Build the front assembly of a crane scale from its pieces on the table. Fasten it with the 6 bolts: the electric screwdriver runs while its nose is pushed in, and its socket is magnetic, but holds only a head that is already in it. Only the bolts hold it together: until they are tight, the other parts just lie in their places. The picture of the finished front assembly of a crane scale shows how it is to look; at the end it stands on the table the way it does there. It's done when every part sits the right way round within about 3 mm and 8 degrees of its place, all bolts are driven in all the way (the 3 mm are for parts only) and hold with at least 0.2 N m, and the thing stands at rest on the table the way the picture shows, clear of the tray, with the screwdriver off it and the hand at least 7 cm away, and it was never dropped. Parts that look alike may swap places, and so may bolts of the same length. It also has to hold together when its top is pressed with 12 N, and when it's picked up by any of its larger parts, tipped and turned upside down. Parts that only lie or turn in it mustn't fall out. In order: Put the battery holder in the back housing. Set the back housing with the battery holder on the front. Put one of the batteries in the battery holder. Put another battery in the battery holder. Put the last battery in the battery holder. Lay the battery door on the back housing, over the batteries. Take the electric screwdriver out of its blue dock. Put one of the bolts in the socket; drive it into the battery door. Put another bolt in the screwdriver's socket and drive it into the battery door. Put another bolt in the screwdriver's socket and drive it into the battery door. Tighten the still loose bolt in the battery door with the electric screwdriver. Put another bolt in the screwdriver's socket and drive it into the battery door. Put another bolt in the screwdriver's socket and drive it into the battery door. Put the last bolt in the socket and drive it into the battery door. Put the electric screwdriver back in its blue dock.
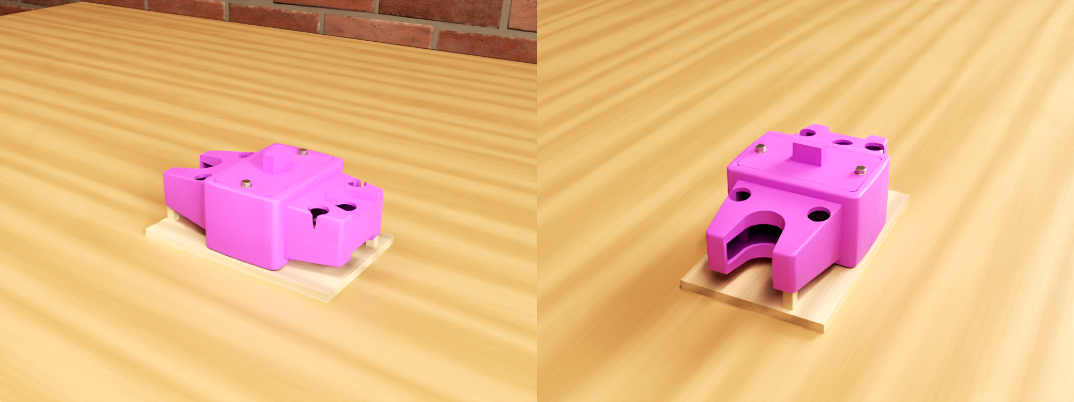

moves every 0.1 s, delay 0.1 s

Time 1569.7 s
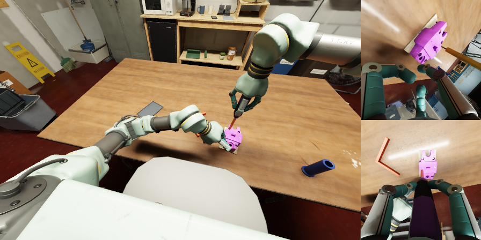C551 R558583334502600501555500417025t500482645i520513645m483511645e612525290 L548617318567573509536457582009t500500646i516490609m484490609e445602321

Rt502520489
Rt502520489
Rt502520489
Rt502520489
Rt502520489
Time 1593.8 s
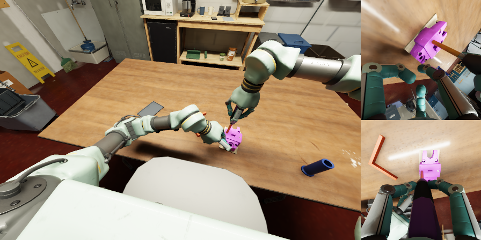C551 R556598333501600502554501416026t500482645i520513644m482509644e612537290 L547620317568573508538456582009t500500646i516490609m484490609e444606322

hold
hold
R503519498
hold
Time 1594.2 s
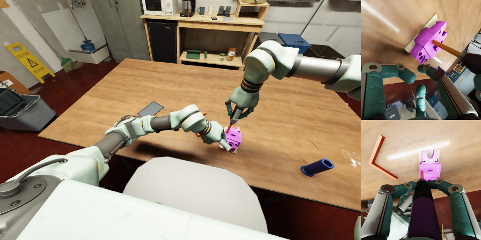C551 R556599333502600501554500416026t500482645i520513644m482509644e612537290 L547620317568573508538456582009t500500646i516490609m484490609e444606322

R503519497
hold
hold
hold
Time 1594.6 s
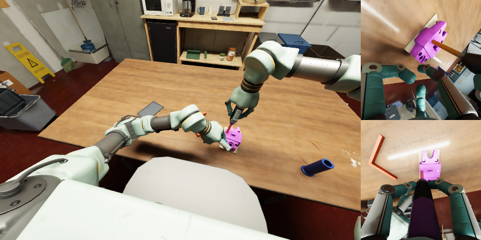C551 R556599333501600501554500416026t500482645i520513644m482509644e612537290 L547620317568573508538456582009t500500646i516490609m484490609e444606322

R503519497
hold
hold
R503519498
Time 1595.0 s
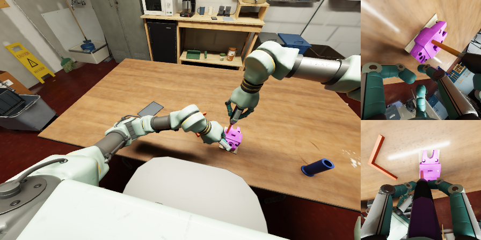C551 R556599333501600502554501416026t500482645i520513644m482509644e612537290 L547620317568573508538456582009t500500646i516490609m484490609e444606322

hold
hold
R502519497
hold
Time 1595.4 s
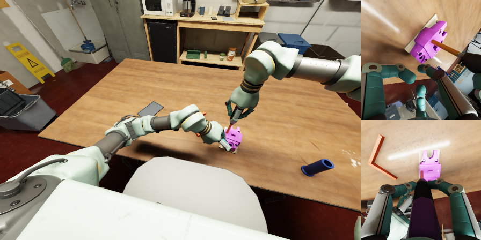C551 R556599333501600501554500416026t500482645i520513644m482509644e612537290 L547620317568573508538456582009t500500646i516490609m484490609e444606322

R503519497
hold
R503519497
hold
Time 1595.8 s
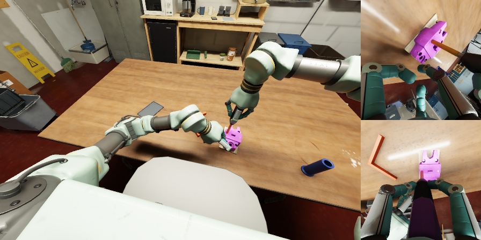C551 R556599333501600502554501416026t500482645i520513644m482509644e612537290 L547620317568573508538456582009t500500646i516490609m484490609e444606322

hold
hold
R503519498
hold
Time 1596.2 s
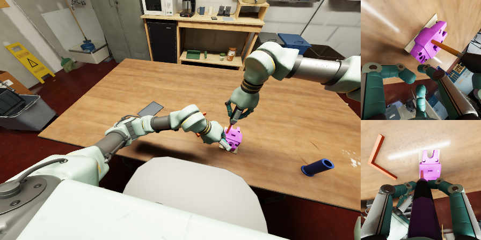C551 R556599333501600501554501416026t500482645i521512645m482509644e612537290 L547620317568573508538456582009t500500646i516490609m484490609e444606322

hold
Re500505501
hold
hold
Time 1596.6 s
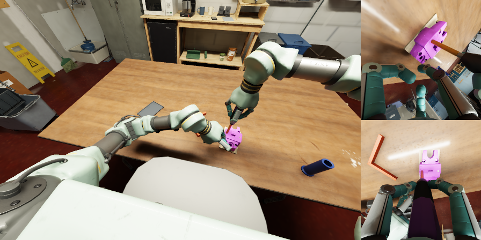C551 R556599333501600501554501416026t500482645i521512645m482509644e612537290 L547620317568573508538456582009t500500646i516490609m484490609e444606322

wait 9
Rt500517492i477486488m522489488
R502515498t500512495i483490493m515492493 L504501501
R502510497t500508497i488493496m511495496 L508503503
R502505497t500505498i492495498m507497498 L513505504
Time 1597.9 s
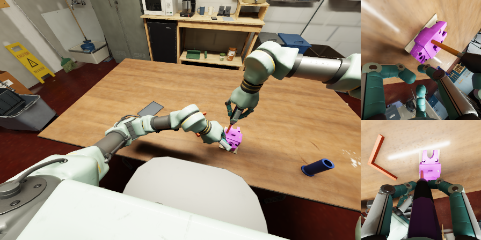C551 R556599333501600501554500416026t500481645i521512645m482509644e611536290 L547620317568573508538456582009t500500646i516490609m484490609e444605322

R502500497t500503499i494496499m505498499 L514506504
R501496497t500502499i496497499m504499499 L515506503
R500494497t500502500i497498500m503500500 L514506503
Rt500502500i498499500m502501500 L511507503
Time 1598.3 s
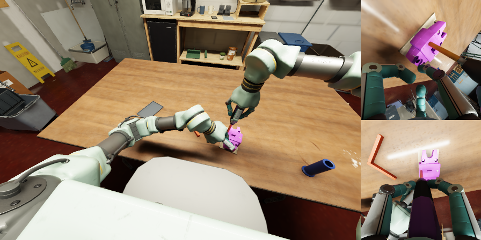C551 R556597335501600500554500416028t500479646i521512646m481509645e611533291 L551621321568573507538457582009t500500646i516490609m484490609e447605324

R500498498t500502500i498500500m501501500 L507507502
Rt500501499 L504507501
L502507501
Ri498499499m501501500 L500509500
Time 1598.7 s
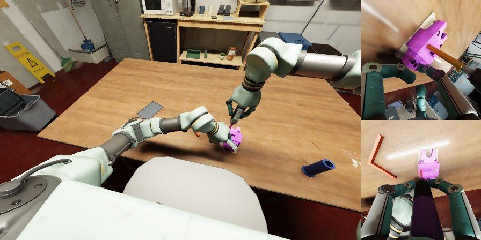C551 R558594334502600500556499417030t500479646i522513647m481510646e613530291 L557622321568573509536457582009t500500646i516490609m484490609e452604320

Rt500501500i499499499 L498511499
L497508499
hold
Lt500499500
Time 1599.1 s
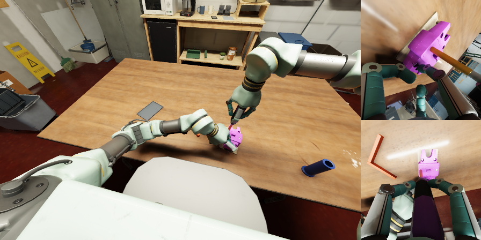C551 R556596334502600500554499416030t500479646i523513646m481511646e611532291 L555626322568573508538456581010t500501647i516490609m484490609e449608321

L499505500
hold
Ri498499500
Lt500499500
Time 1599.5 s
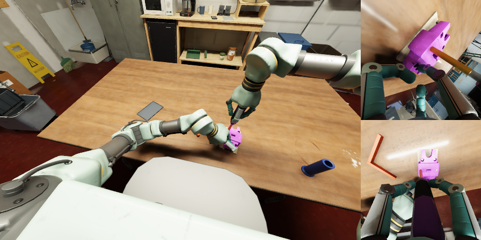C551 R558594334502600500555499417030t500479646i523513646m481511646e613530292 L557625322568572509536456582009t500500647i516490609m484490609e451606319

hold
R499499499t500502499i496498499m503499499
R498499499t500506498i492496497m507496497
R496499499t500508497i490494496m509495496
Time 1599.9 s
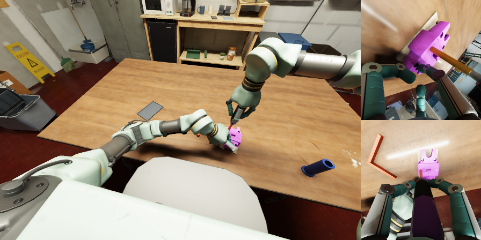C551 R556596335502600500554499416030t500479646i523513647m481511646e611532291 L555626322569572508538456581009t500500647i516490609m484490609e449608322

R496498499i490494496 Lt500499500
R498496499
R501496499
R502497500 Lt500498500
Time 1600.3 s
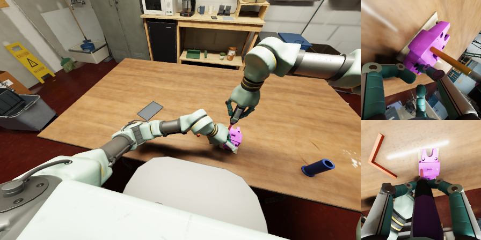C551 R555595334502600500554499416025t500482645i521512646m483509645e610532292 L555626322569572508538456581009t500500647i516490609m484490609e449608322

R502497502
R500497502t500505498
R499498501m509497497
R498498499
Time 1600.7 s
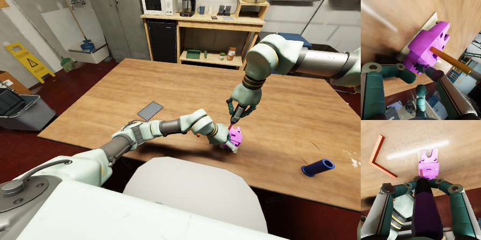C551 R556594335502600500554499416027t500481646i523514646m482508645e610531292 L555626323569572508538455581009t500500647i516490609m484490609e449608322

R499497499 Lt500499499
R500496499
R501497500
hold
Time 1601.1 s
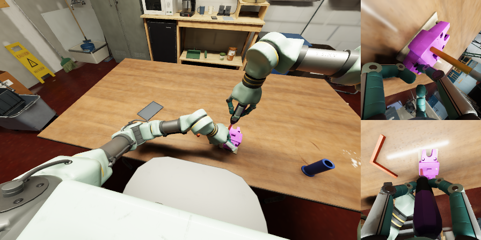C551 R556593335502600500554499416029t500480646i526513647m483508646e610531292 L555626323569572508538455581009t500500647i516490609m484490609e449608322

L498505499
hold
hold
hold
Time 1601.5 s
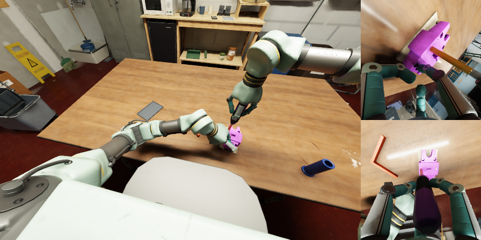C551 R556592335502600500554499416025t500482645i523513646m484507645e610530291 L555626322569572508538456581009t500500647i516490609m484490609e449608322

hold
hold
hold
hold
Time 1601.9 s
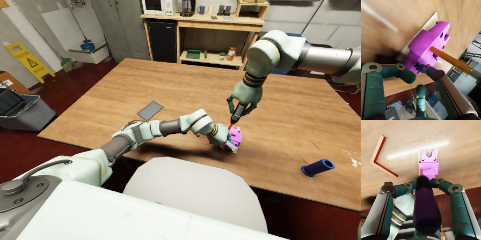C551 R556592335502600500554499416024t500483645i522513646m485507645e610530291 L555626322569572508538456581009t500500647i516490609m484490609e449608322

Ri485492495
hold
hold
hold
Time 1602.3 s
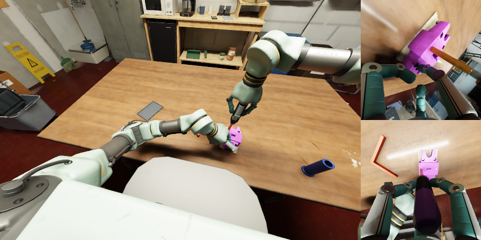C551 R556592335502600500554499416030t500480646i526514647m482508646e610530291 L555626322569572508538456581009t500500647i516490609m484490609e449608322

Lt500498499
Ri488493496
hold
hold
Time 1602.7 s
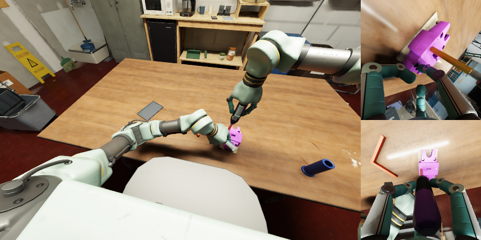C551 R556592335502600500554499416026t500482646i523513646m483507645e610530291 L555626322569572508538456581009t500500647i516490609m484490609e449608322

hold
hold
hold
hold
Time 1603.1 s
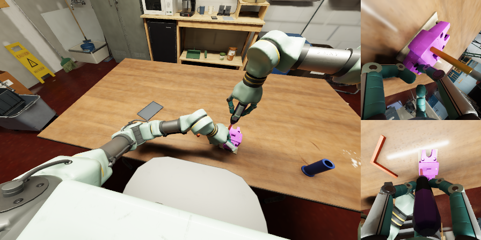C551 R556592335502600500554499416027t500482646i523513647m483508645e610530291 L555626322569572508538456581009t500500647i516490609m484490609e449608322

hold
hold
hold
hold
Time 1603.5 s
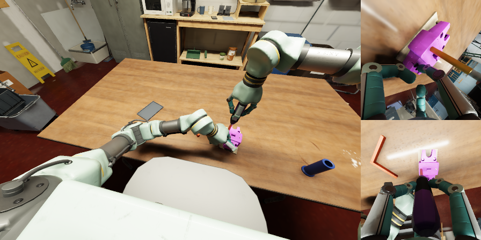C551 R556592335502600500554499416026t500482645i523513646m483507645e610530291 L555626322569572508538456581009t500500647i516490609m484490609e449608322

hold
hold
hold
hold
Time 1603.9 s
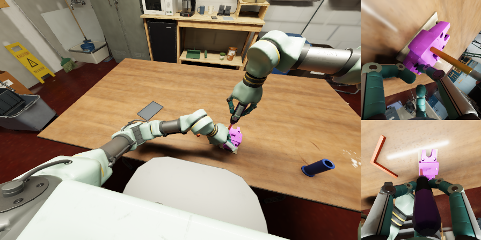C551 R556592335502600500554499416025t500482645i522513646m483507645e610530291 L555626322569572508538456581009t500500647i516490609m484490609e449608322

Lt500497499
hold
hold
hold
